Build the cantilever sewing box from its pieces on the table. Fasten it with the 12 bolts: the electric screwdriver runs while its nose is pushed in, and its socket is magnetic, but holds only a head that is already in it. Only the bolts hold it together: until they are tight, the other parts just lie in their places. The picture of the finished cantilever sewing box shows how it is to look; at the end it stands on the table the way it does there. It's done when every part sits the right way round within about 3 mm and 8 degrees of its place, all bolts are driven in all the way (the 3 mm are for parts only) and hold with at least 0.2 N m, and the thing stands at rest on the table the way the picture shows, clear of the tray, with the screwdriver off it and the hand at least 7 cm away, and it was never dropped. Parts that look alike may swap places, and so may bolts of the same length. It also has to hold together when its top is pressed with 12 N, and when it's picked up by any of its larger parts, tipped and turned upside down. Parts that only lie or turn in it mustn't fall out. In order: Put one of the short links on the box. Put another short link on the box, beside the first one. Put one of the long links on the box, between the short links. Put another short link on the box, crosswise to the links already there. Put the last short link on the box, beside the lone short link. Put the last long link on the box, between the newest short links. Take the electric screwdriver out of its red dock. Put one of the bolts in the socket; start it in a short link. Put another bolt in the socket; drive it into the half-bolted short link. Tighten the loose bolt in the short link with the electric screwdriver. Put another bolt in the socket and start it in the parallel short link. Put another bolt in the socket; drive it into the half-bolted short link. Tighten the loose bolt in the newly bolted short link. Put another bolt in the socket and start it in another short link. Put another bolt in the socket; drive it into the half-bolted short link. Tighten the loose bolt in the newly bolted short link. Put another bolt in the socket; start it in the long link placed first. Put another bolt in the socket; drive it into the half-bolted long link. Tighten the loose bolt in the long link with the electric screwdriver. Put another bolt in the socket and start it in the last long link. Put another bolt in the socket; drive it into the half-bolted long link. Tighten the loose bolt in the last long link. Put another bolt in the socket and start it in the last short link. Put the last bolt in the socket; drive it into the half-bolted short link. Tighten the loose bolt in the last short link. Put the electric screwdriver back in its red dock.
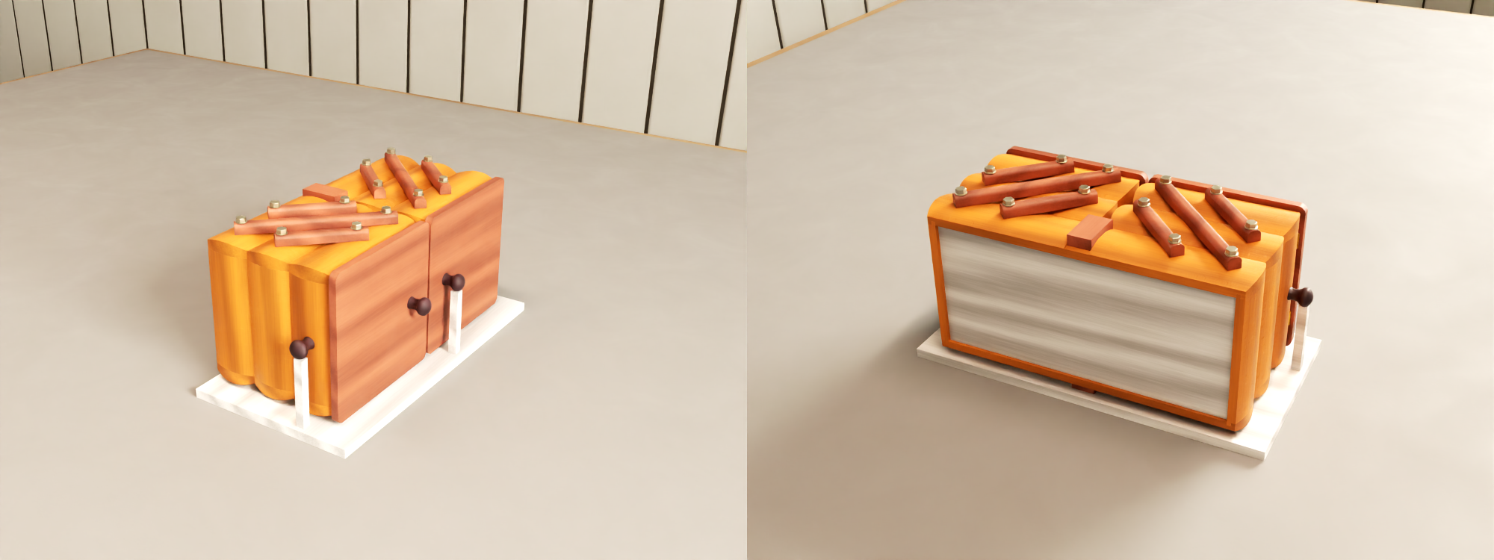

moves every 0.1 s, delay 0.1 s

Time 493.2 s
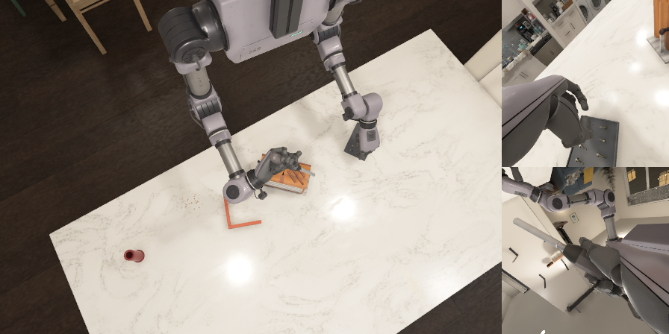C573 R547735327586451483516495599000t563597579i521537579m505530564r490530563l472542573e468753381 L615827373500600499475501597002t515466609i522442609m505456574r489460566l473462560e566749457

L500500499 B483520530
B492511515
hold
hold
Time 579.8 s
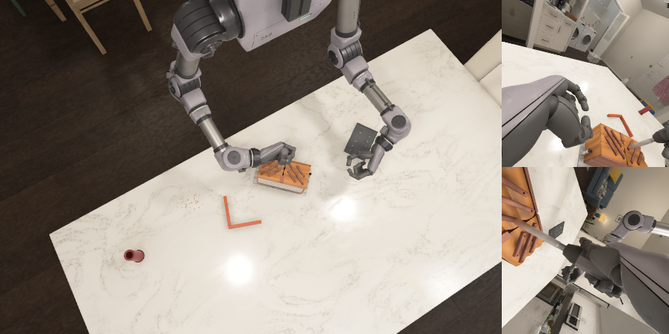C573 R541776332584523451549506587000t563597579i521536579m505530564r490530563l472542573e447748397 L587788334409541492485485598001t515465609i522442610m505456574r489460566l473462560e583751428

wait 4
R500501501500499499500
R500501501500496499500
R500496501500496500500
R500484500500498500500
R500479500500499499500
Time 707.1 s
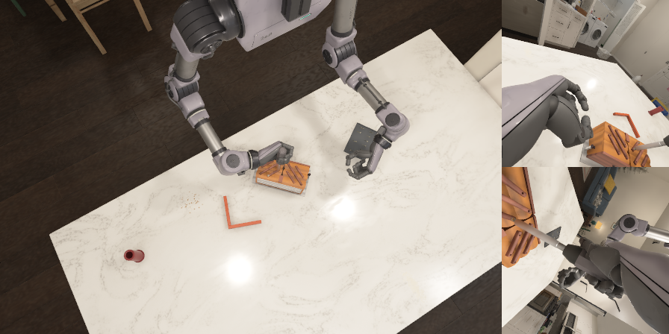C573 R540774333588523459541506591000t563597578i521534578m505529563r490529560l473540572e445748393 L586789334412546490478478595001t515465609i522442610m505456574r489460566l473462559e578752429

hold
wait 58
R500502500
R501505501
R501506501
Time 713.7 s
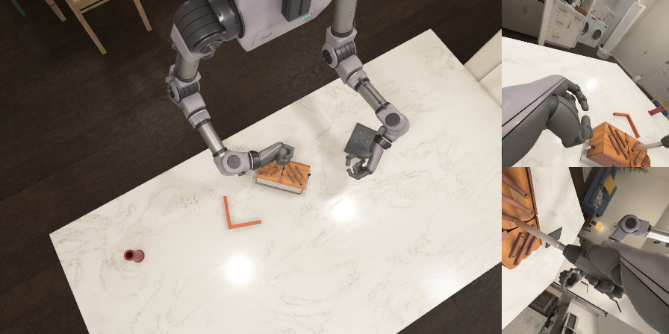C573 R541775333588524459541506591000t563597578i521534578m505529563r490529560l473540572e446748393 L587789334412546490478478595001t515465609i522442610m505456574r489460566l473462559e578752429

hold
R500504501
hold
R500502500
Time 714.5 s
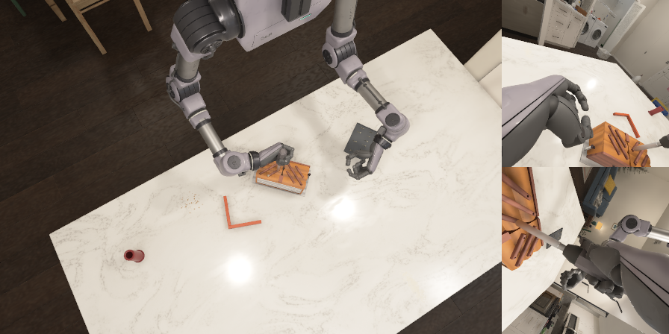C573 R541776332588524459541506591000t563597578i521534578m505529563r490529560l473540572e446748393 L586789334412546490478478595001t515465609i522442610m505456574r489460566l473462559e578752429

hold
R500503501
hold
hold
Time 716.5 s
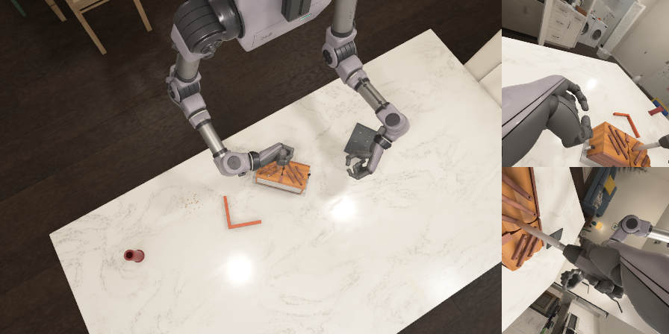C573 R541777332588524459541506591000t563597578i521534578m505529563r490529560l473540572e447748393 L587789334412546490478478595001t515465609i522442610m505456574r489460566l473462559e578752429

hold
hold
hold
hold
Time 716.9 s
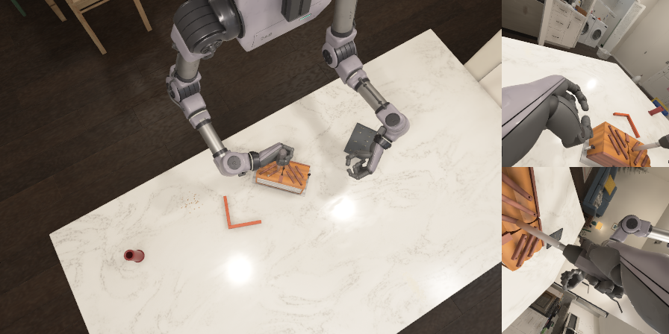C573 R541777332588524459541506591000t563597578i521534578m505529563r490529560l473540572e447748393 L587789334412546490478478595001t515465609i522442610m505456574r489460566l473462559e578752429

hold
hold
hold
hold
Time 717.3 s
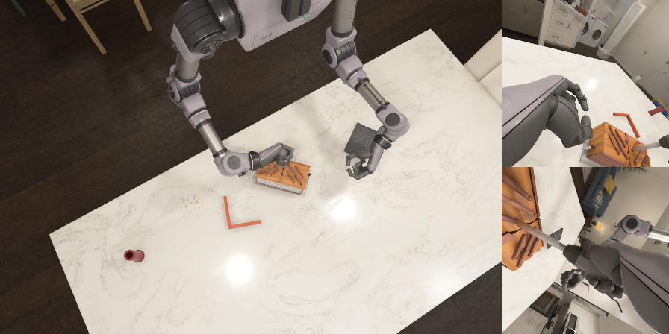C573 R541777332588524459541506591000t563597578i521534578m505529563r490529560l473540572e447748393 L587789334412546490478478595001t515465609i522442610m505456574r489460566l473462559e578752429

hold
hold
hold
hold
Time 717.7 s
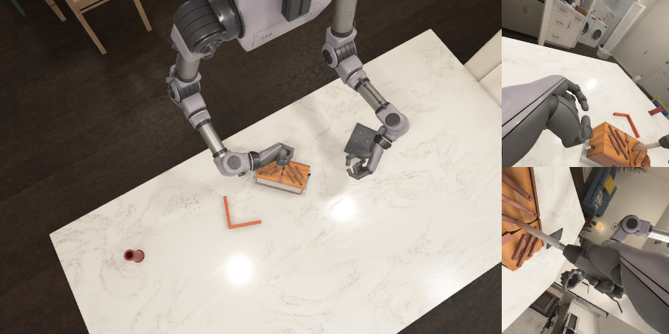C573 R541777332588524459541506591000t563597578i521534578m505529563r490529560l473540572e447748393 L587789334412546490478478595001t515465609i522442610m505456574r489460566l473462559e578752429

hold
hold
hold
hold
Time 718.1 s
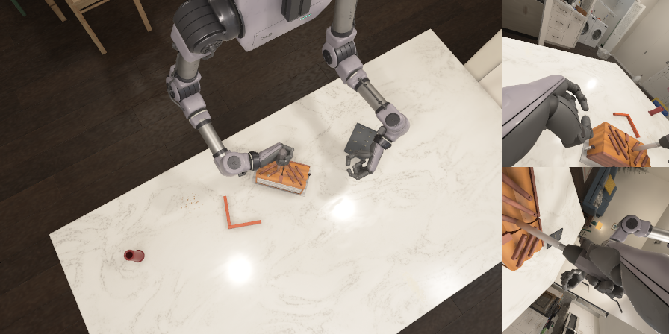C573 R541777332588524459541506591000t563597578i521534578m505529563r490529560l473540572e447748393 L587789334412546490478478595001t515465609i522442610m505456574r489460566l473462559e578752429

hold
hold
hold
hold
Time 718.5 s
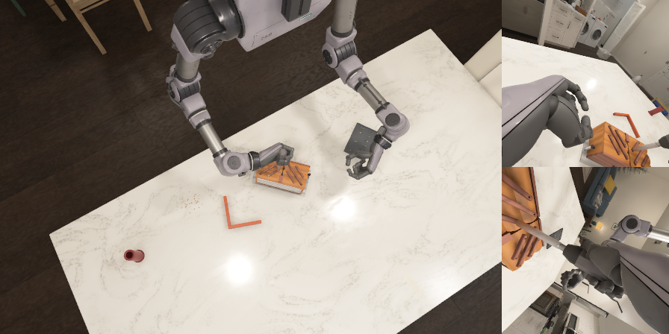C573 R541777332588524459541506591000t563597578i521534578m505529563r490529560l473540572e447748393 L587789334412546490478478595001t515465609i522442610m505456574r489460566l473462559e578752429

hold
hold
hold
hold
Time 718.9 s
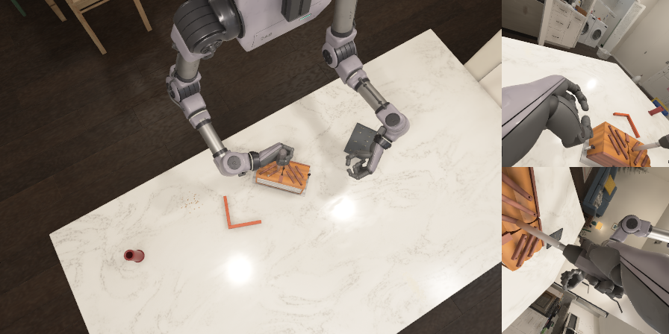C573 R541777332588524459541506591000t563597578i521534578m505529563r490529560l473540572e447748393 L587789334412546490478478595001t515465609i522442610m505456574r489460566l473462559e578752429

hold
hold
hold
hold
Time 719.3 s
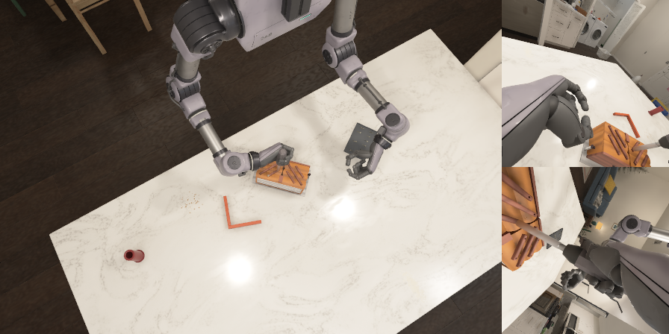C573 R541777332588524459541506591000t563597578i521534578m505529563r490529560l473540572e447748393 L587789334412546490478478595001t515465609i522442610m505456574r489460566l473462559e578752429

hold
hold
hold
hold
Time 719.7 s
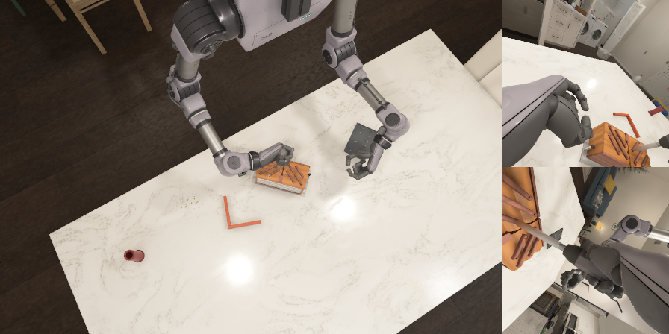C573 R541777332588524459541506591000t563597578i521534578m505529563r490529560l473540572e447748393 L587789334412546490478478595001t515465609i522442610m505456574r489460566l473462559e578752429

hold
hold
hold
hold
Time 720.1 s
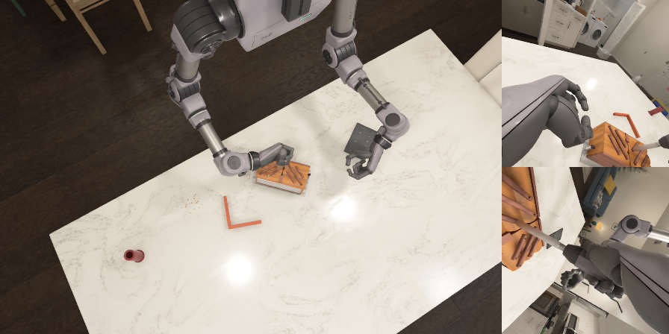C573 R541777332588524459541506591000t563597578i521534578m505529563r490529560l473540572e447748393 L587789334412546490478478595001t515465609i522442610m505456574r489460566l473462559e578752429

R500502502500499499500
R500502502500496499500
R500496502500496499500
R500485501
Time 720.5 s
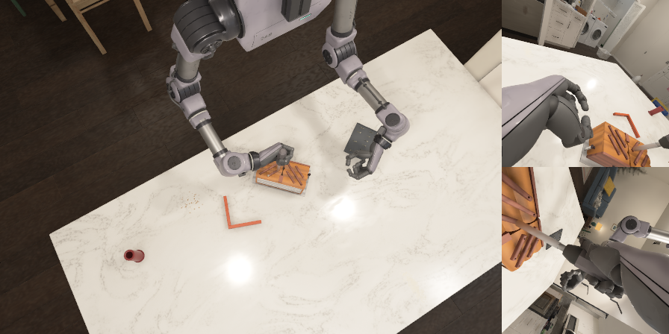C573 R541776333589524462538506593000t563597578i521534578m505529563r490529560l473540572e447748392 L587789334412546490478478595001t515465609i522442610m505456574r489460566l473462559e578752429

R500481501
R499487500
hold
hold
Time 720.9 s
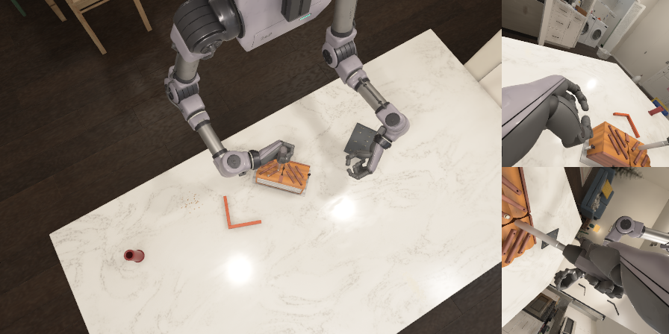C573 R541771333590523463537506593000t563597578i520534578m505529563r490529560l473540572e445748392 L587789334412546490478478595001t515465609i522442610m505456574r489460566l473462559e578752429

hold
hold
R500500500
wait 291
R501498500500499499500
R502494500499498496500
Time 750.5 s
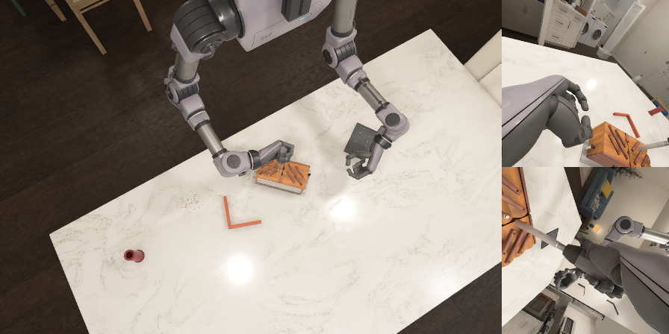C573 R541771333590523463537505593000t563597578i521534578m505529563r490529560l473540572e445748392 L587789334412546490478478595001t515465609i522442610m505456574r489460566l473462559e578752429

R504487500499497492500
R508478501499496487500
R511471501498494482500
R514466501497493479500
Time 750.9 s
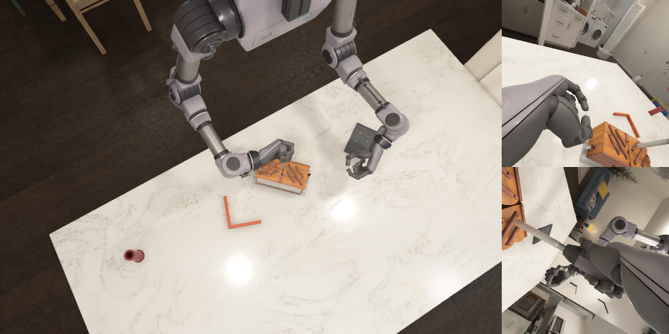C573 R542765334593512466534503594000t563597578i521534578m505529563r490529560l473540572e448749391 L586789334412546490478478595001t515465609i522442610m505456574r489460566l473462559e578752429

R515464501497492477500
R516463503497491476500
R516464503497492477500
R516465503497493479500
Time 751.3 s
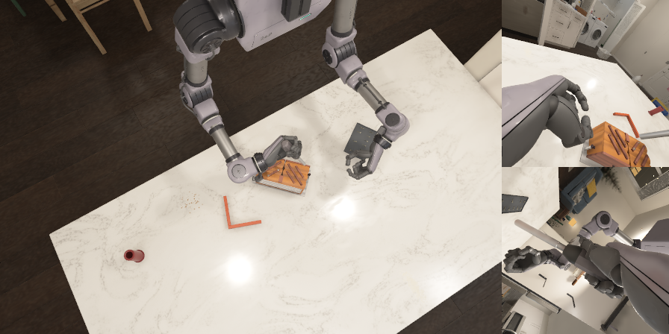C573 R549747335594475479521497598000t563597578i520534578m505529563r490529560l473540572e463752388 L586789334412546490478478595001t515465609i522442610m505456574r489460566l473462559e578752429

R513471503497493482500
R510479501498495487500
R506487499499497492500
R502494499
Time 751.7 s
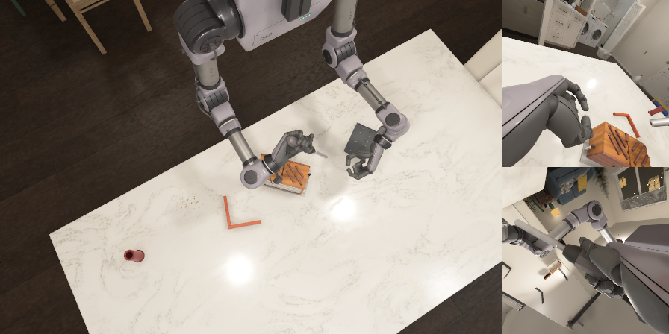C573 R554736336587453488512497599000t563597578i520534578m505529563r490529560l473540571e473753386 L587789334412546490477478595001t515465609i522442610m505456574r489460566l473462559e578752429

hold
R500499500500500500500
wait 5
B499501498
B497507489
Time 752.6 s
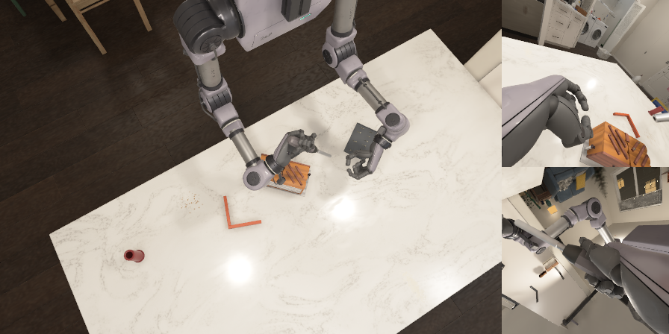C573 R554735336587451488511497599000t563597578i520534578m505529563r490529560l473540571e473753386 L587789334412546490478478595001t515465609i522442610m505456574r489460566l473462559e578752429

B493516475
B489526459
Ri500500495 B486535446
B484542435
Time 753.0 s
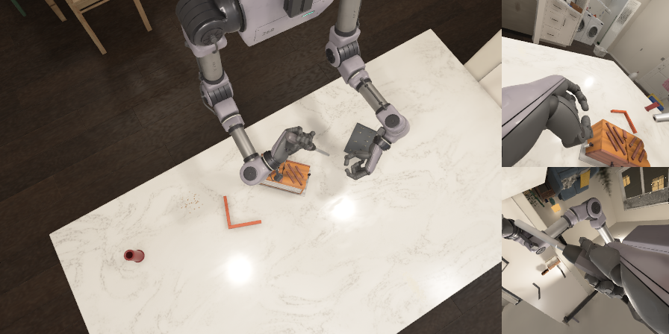C573 R552735340585451481520497598000t563597578i520534578m505529563r490529560l473540571e476753399 L584789335411546498486478596001t515465609i522442610m505456574r489460566l473462559e585752430

B482546428
B481548425
B481548424
B482546427
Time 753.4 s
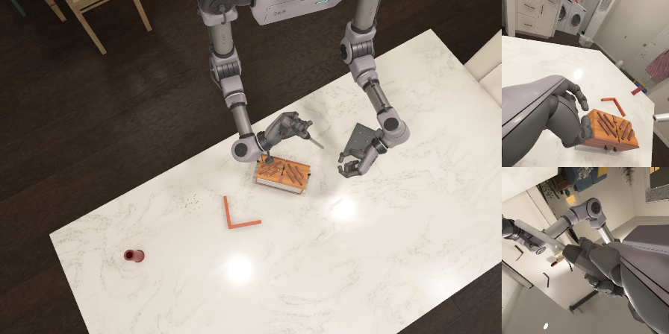C573 R548735349581451466537497593000t563597578i520534577m505529563r490529560l473540571e482753418 L578789338412546514503478597001t515465609i522442610m505456574r489460566l473462559e595752432

B484542435
B486537443
B489528456
B492518470
